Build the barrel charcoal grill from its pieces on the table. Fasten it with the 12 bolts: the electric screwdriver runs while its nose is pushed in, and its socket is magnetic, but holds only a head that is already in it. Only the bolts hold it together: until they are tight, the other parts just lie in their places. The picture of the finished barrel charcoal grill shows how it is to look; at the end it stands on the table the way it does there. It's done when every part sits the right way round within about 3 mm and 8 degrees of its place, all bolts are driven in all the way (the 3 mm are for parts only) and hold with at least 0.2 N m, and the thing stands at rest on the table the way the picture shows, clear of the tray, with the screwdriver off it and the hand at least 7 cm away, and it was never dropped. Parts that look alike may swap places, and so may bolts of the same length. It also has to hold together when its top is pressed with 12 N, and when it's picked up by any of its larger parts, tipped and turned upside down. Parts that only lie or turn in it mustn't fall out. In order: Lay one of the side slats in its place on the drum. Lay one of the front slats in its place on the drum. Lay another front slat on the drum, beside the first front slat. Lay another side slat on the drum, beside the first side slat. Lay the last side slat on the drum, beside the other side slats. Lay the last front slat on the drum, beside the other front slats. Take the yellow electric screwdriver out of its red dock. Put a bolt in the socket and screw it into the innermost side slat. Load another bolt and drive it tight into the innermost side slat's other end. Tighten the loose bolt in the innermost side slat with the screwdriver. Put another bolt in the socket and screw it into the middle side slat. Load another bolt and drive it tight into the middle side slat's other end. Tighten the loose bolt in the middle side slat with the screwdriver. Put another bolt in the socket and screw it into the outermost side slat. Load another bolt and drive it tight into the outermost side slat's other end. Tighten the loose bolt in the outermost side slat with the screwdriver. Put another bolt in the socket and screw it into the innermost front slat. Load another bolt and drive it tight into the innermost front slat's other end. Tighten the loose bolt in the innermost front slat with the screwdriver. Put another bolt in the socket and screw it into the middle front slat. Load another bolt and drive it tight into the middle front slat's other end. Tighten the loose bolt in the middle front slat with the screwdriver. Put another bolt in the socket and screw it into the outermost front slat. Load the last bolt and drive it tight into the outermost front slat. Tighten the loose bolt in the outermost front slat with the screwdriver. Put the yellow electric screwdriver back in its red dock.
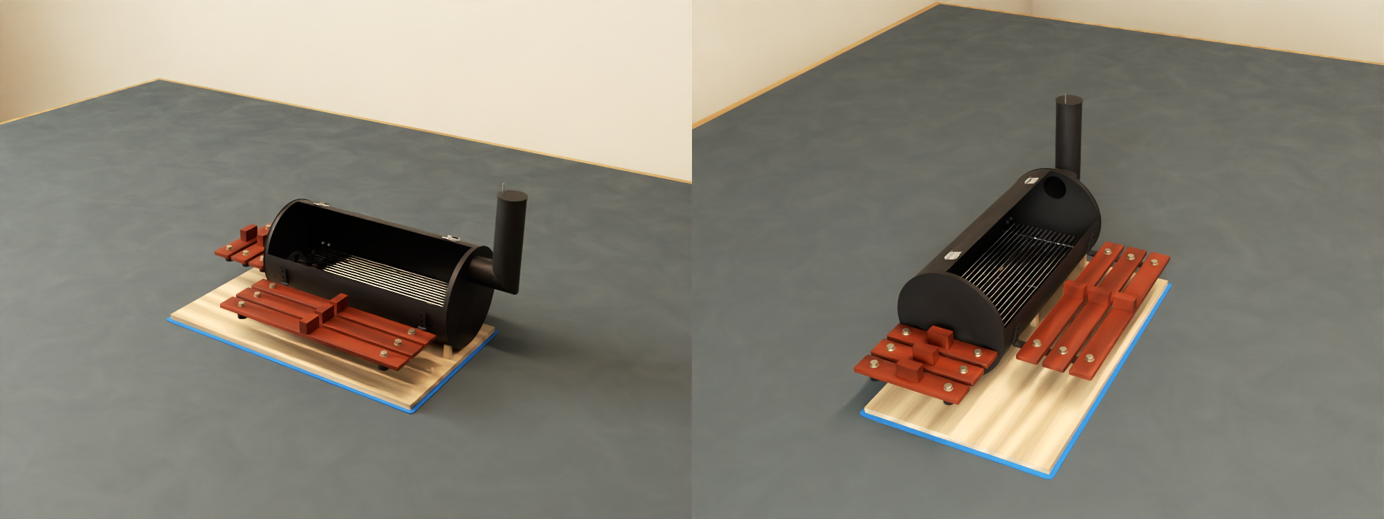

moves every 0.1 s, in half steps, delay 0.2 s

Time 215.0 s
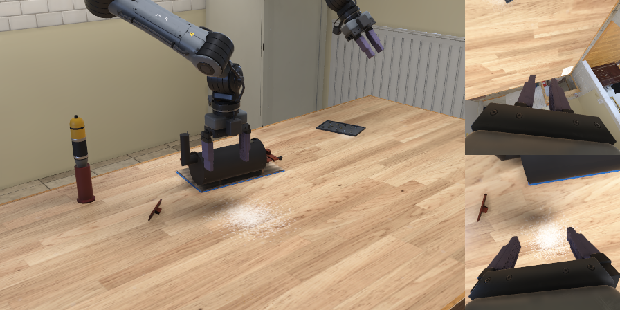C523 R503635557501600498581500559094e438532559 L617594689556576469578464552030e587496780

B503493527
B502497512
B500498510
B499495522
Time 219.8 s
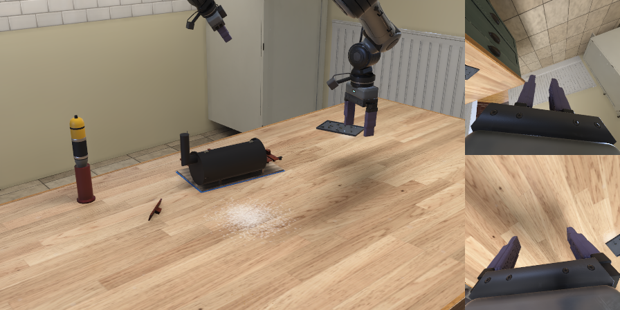C523 R591635620502600500466500594094e569532556 L496594765546576546472464589030e403496764

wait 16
R494500498
R474498485
R447496471501502503500
R424496459502504507500
R409496452501506513500
R402498449503508519500
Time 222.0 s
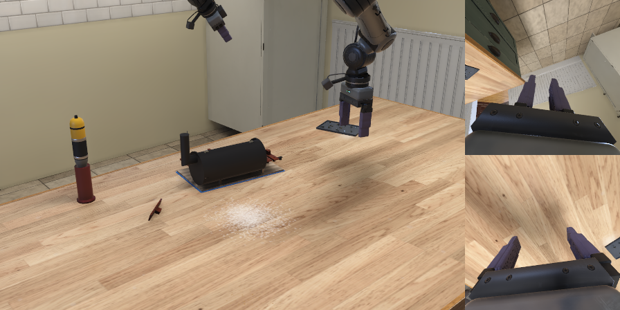C523 R583634615500600501467500594094e566529548 L496594765546576546472464589030e403496764

R400500448503510520500
R398500447501512524500
R398500447502514527500
R401500446502514527500
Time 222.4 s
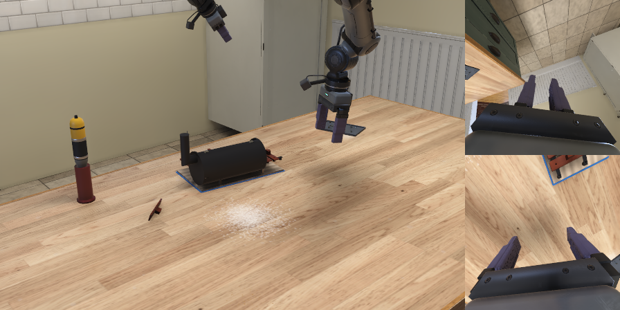C523 R561634604486599502473494596094e562523538 L496594765546576546472464589030e403496764

R401502446502512529500
R400502448502512529500
R400504448500512528500
R400504448500512528500e486490486
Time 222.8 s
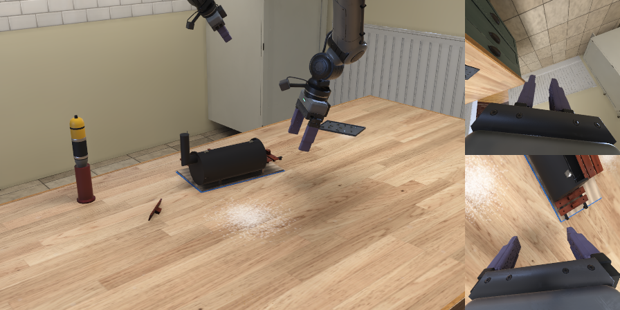C523 R539634592466594506485489598094e558518532 L496594765546576546472464589030e403496764

R400506448497512529500
R402506444497512529500
R401508446498512527500
R403508445498510527500
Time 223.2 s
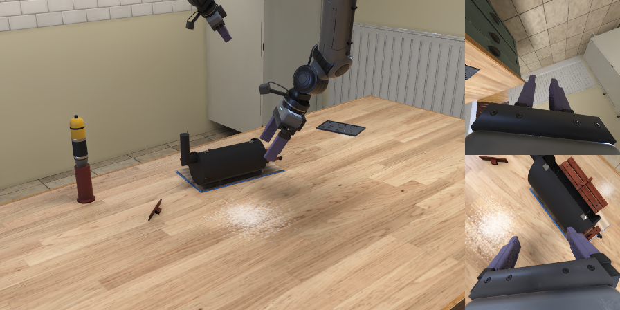C523 R518635580448585509497488599094e554517529 L497594765546576546472464589030e403496764

R403510445495510528500
R406512444495510528500
R405512446496508526500
R406514448495508524500
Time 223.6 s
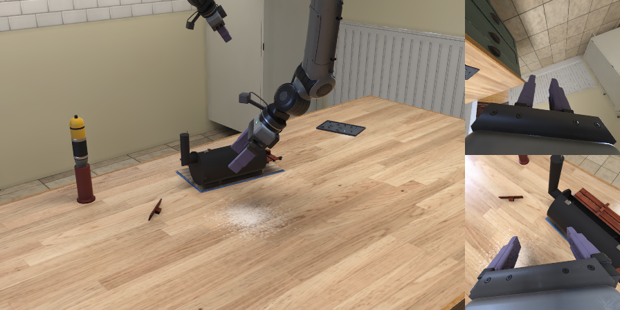C523 R496637568432572512508491599094e547521527 L496594765546576546472464589030e403496764

R406520450495506524500
R407526453495506524500
R409532458495504519500
R419542466497502512500
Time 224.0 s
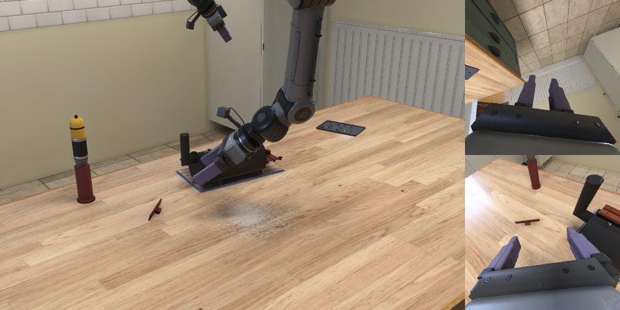C523 R473642555419557514516498599094e537530530 L496594765546576546472464589030e403496764

R432548477497502507500
R454542491
R475530499
R489518500
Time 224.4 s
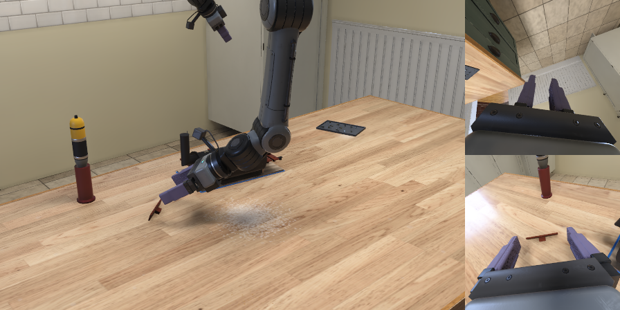C523 R459650549415551515518501598094e527542539 L496594765546576546472464589030e403496764

R492510499
hold
hold
hold
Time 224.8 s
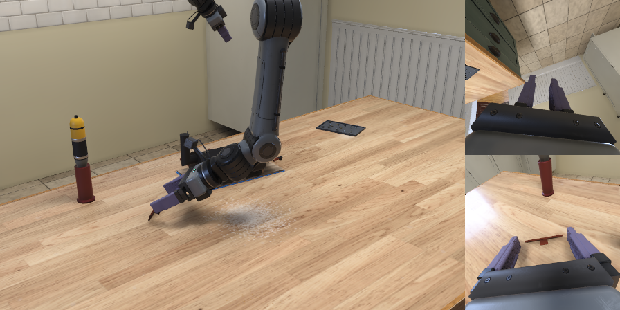C523 R456654549415551514517501598094e525545542 L496594765546576546472464589030e403496764

hold
hold
hold
hold
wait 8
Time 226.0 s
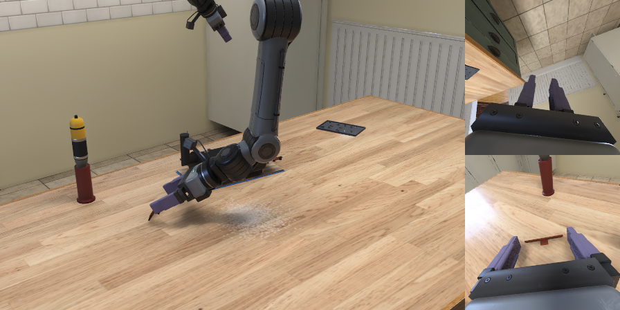C523 R456654549416552514517501598094e525544542 L496594765546576546472464589030e403496764

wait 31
R497504501
R490514503
R486520503501500498500
R485518505
R487516499
R489514500
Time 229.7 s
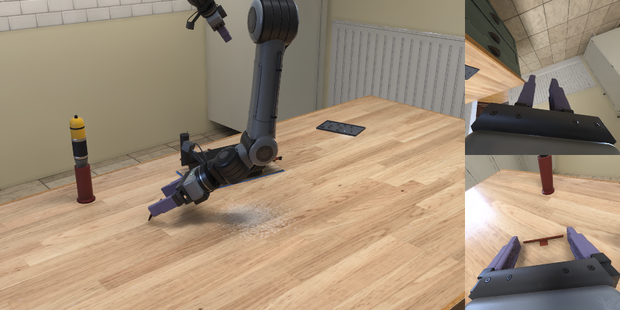C523 R454657550416552515517501598094e522548546 L496594765546576546472464589030e403496764

R492512503
R496508500
R496504499
R498502499
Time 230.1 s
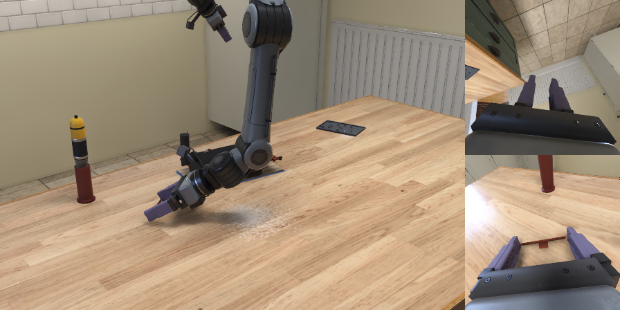C523 R452660550416552515517501598094e520550550 L496594765546576546472464589030e403496764

hold
hold
R500500500501500498460
R500500500501500498460
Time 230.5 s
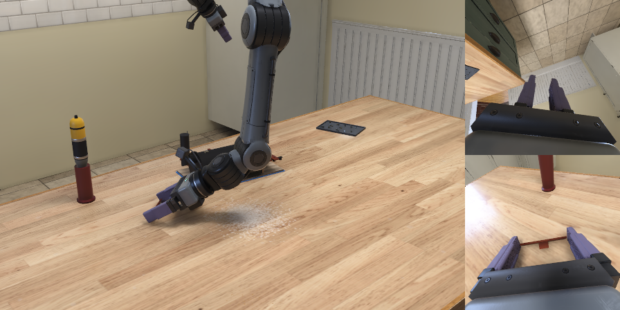C523 R451660550416552514517501598094e520551551 L496594765546576546472464589030e403496764

R501500498500500500460
hold
hold
R500500500500500500460
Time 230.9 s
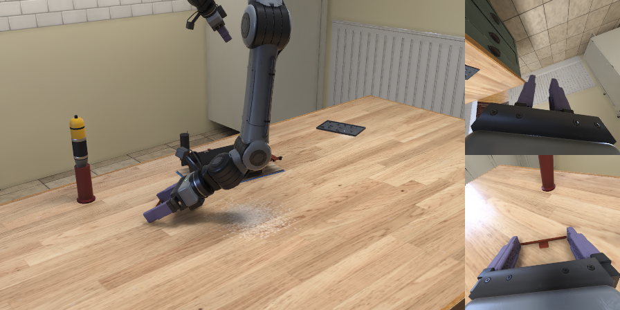C523 R452660550416553515517500598088e520550550 L496594765546576546472464589030e403496764

R500500500500500500490
R500500500500500500490
R500500500500500500490
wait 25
R498492499
R498472499
R510454495502498501500
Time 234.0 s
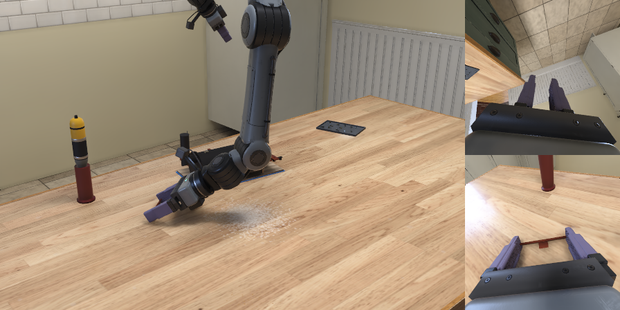C523 R451660550416553515517500598088e520550549 L496594765546576546472464589030e403496764

R537446489507494498500e545446436
R563452486514488497500
R585466482524480494500
R595482483533474492500
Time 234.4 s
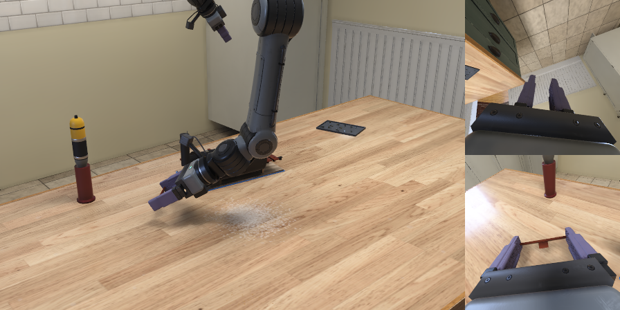C523 R461648547416554512510493599088e529539536 L496594765546576546472464589030e403496764

R593490487536470490500
R587496491538466491500
R581500497540464492500
R575500501539464494500
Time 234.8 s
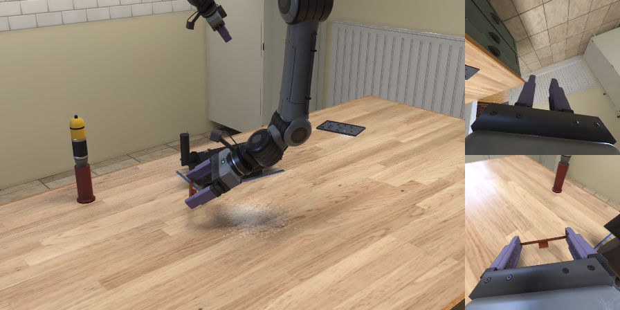C523 R479646545418556508488468594088e542533535 L497594765546576546472464589030e403496764

R569500504539464494500
R567500505539464494500
R564502508538462496500
R561502513538462496500
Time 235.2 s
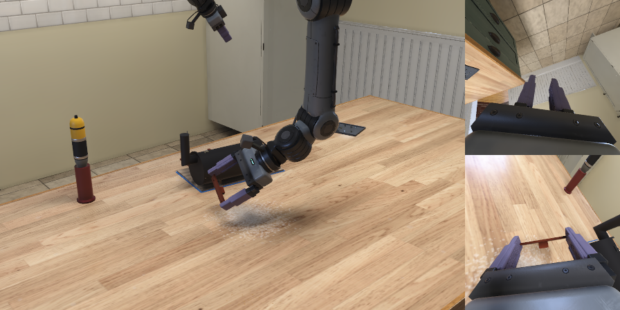C523 R495646545419558503462444573088e551532538 L496594765546576546472464589030e403496764

R558500516537462498500
R554498515537462498500
R552500520537462498500
R547500523537462499500
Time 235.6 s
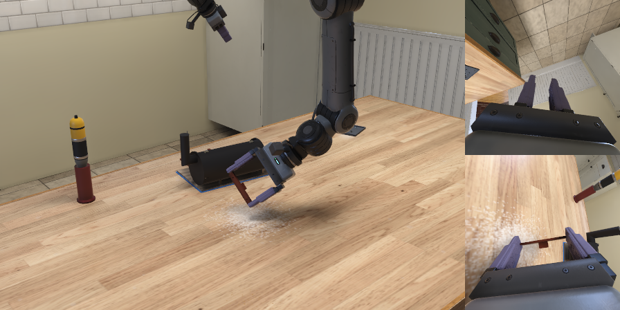C523 R508646548420560497444428540088e558531543 L496594765546576546472464589030e403496764

R545500528536462501500
R542498529536460501500
R541498531535460503500
R541496533537460504500
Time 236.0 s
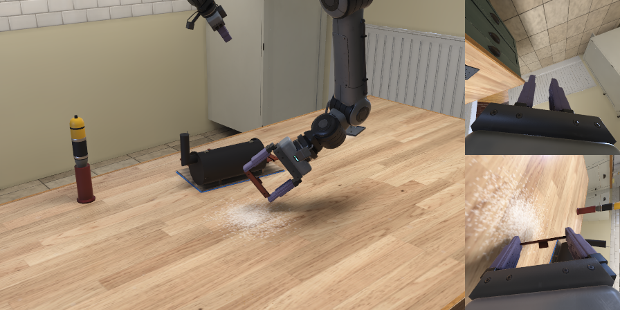C523 R519646554422562490438422495088e563532548 L496594765546576546472464589030e403496764

R539496539536460506500
R536496540535462505500
R533496543534462507500
R531496542536460508500
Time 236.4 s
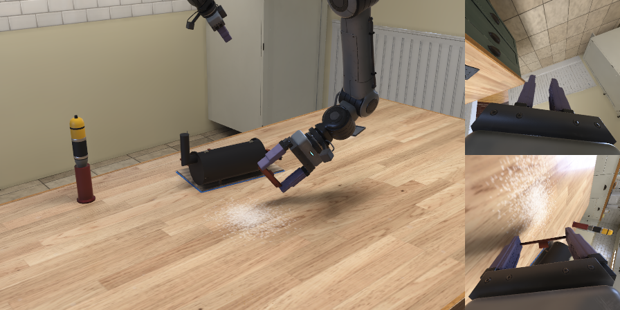C523 R527645562423562484447425461088e568532555 L496594765546576546472464589030e403496764

R527496547535460509500
R525496551535460509500
R524496554535460509500
R521494556532460511500
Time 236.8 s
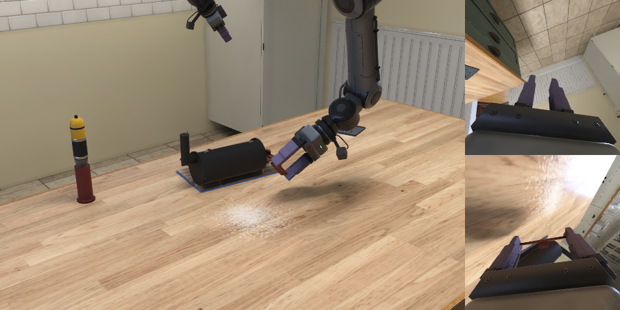C523 R533645572425562478469438428088e572534564 L496594765546576546472464589030e403496764

R520494559532460512500
R518492565534460513500
R513492570534460513500e520500568
R509496575533460515500
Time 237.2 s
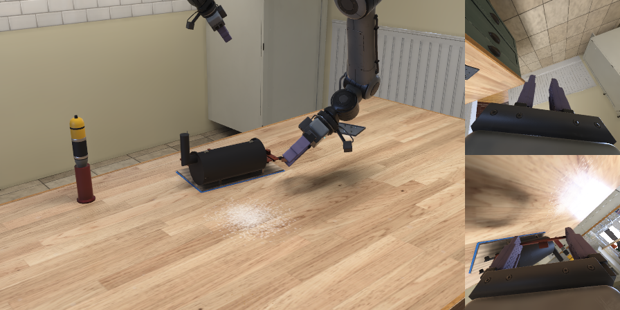C523 R538643586427562471500457410088e576535576 L496594765546576546472464589030e403496764

R505496581532460517500e515498592
R499498585530462516500
R496498593528464515500e495500601
R486506591526468517500
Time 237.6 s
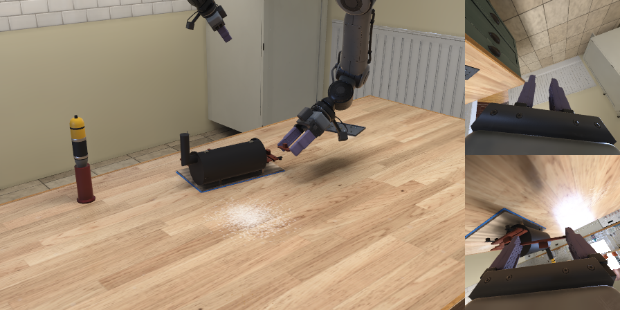C523 R539643604430561464532483407088e578535595 L496594765546576546472464589030e403496764

R481522581519476512500e462516601
R477534558510486506500
R483534526506494502500
R490528503
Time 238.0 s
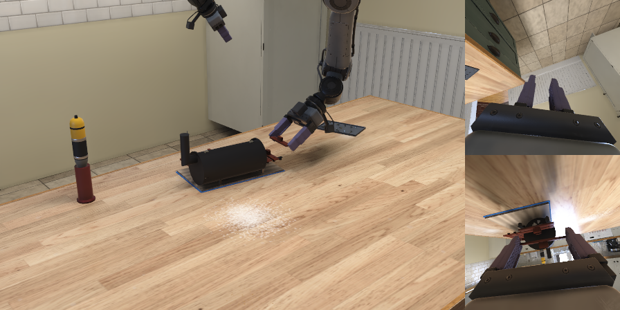C523 R536647621431560460550500413088e570538617 L496594765546576546472464589030e403496764

R496518494
R498510499
R498504499
hold
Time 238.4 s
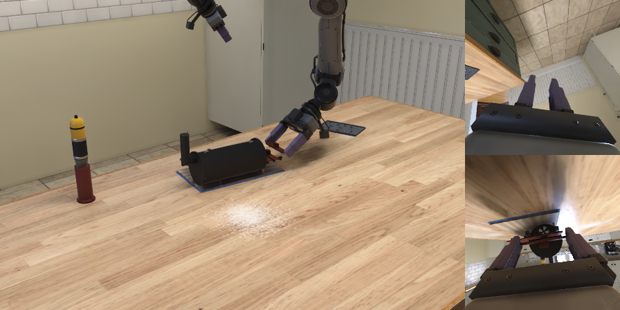C523 R534651621431560460550500414088e565541620 L496594765546576546472464589030e403496764

hold
hold
hold
hold
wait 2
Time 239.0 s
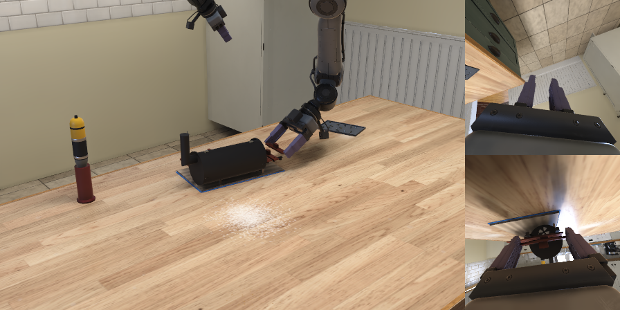C523 R534651621431560460550500414088e565541620 L496594765546576546472464589030e403496764

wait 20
R498502499
R494504498
R493508497501500498500
R495510496
R497510497
R498510499
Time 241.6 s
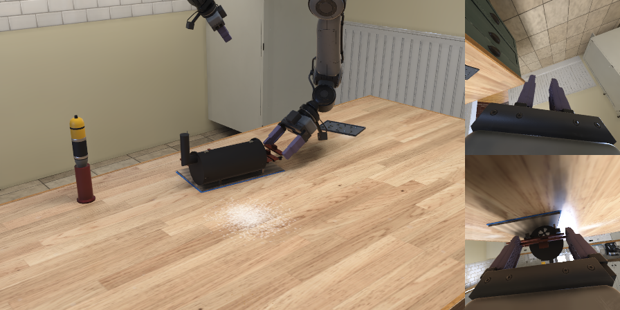C523 R533653620431561460550500414088e565542619 L496594765546576546472464589030e403496764

R498508499
R500506500
R500504500
hold
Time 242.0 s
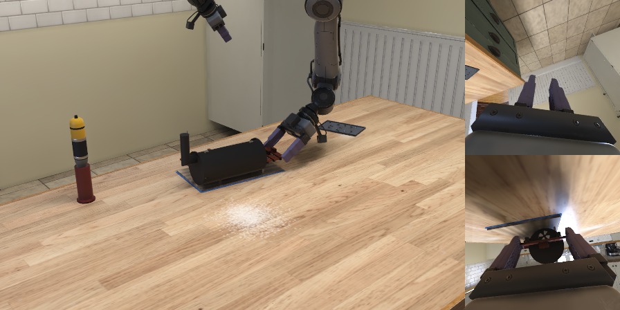C523 R533655620431561460550500413088e562543621 L496594765546576546472464589030e403496764

hold
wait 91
R500500500500500500514
hold
hold
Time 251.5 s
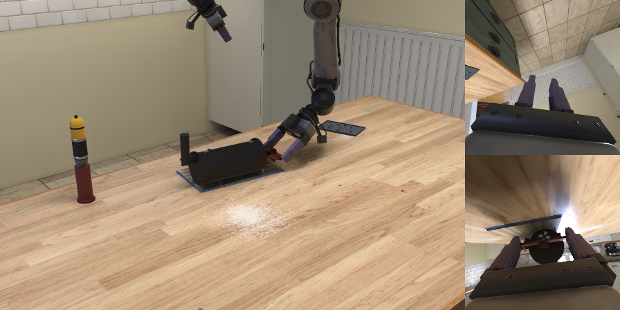C523 R533655620431561460550500414088e562543621 L496594765546576546472464589030e403496764

hold
hold
R509486506
R521468512
R541454521499502497500
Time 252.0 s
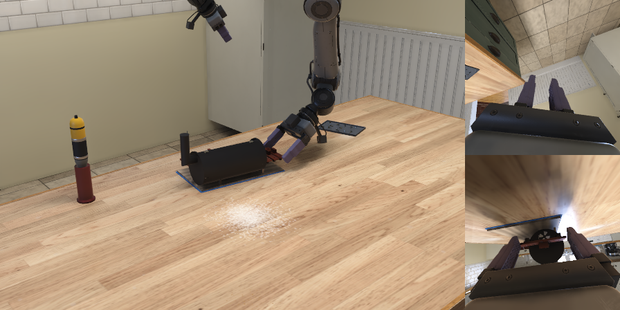C523 R532655620431561460550500414094e563543620 L496594765546576546472464589030e403496764

R554446526498504495500
R564454527491514484500
R571470526483526472500
R568484523480534464500
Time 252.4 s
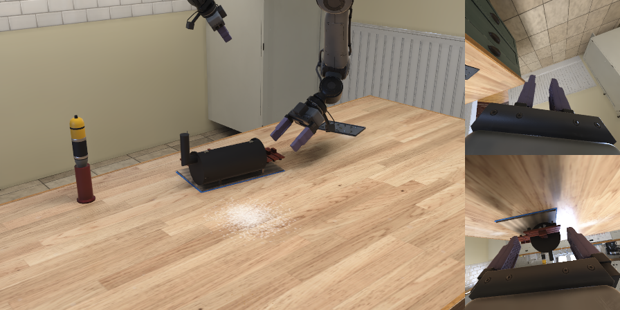C523 R544643626434564462545494411094e574535617 L497594765546576546472464589030e403496764

R563492520480536462500
R559496519480538464500
R559496519482540465500
R560492522485542466500
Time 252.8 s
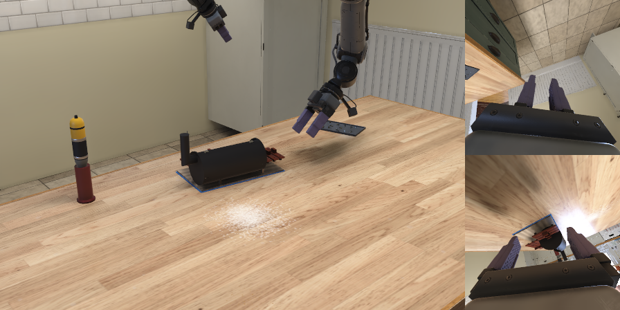C523 R557641630442575467520474406094e581529612 L496594765546576546472464589030e403496764

R563488520485542466500
R568486523487542467500
R571482526491542468500
R564480523494532478500
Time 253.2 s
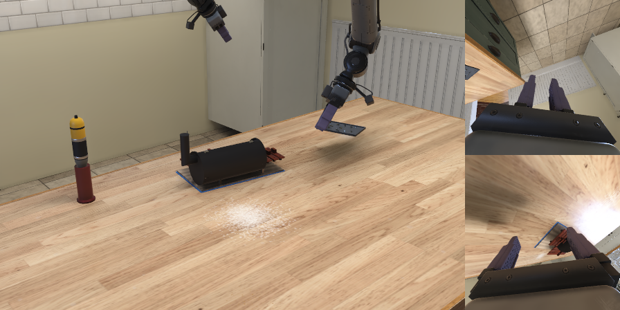C523 R572638635456586475476462411094e585525606 L496594765546576546472464589030e403496764

R553484519495516490500
R532490512498506495500
hold
R501500498500500500500
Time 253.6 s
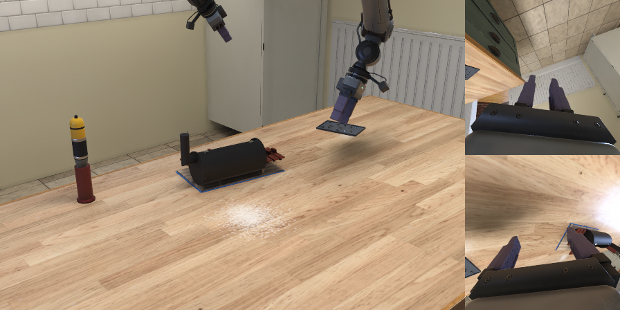C523 R583634639462590479458463417094e587523607 L497594765546576546472464589030e403496764

hold
hold
hold
hold
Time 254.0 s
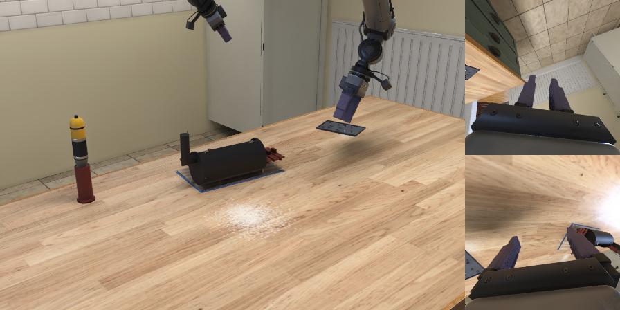C523 R584634639462590479458463417094e587522607 L496594765546576546472464589030e403496764

B502501494
B506504481
B510508465
B515512451
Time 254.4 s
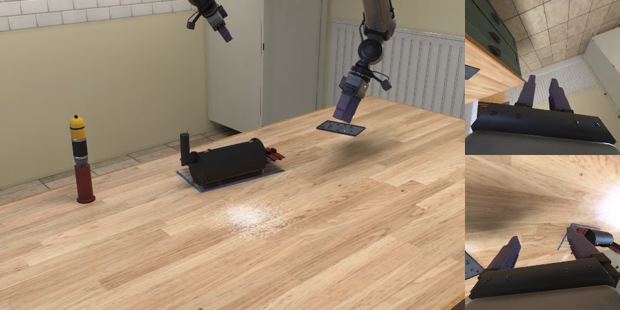C523 R584634637461590480455463419094e586523605 L502594766547576544475464590030e407496766

B518514440
B520515434
B521515433
B520514437
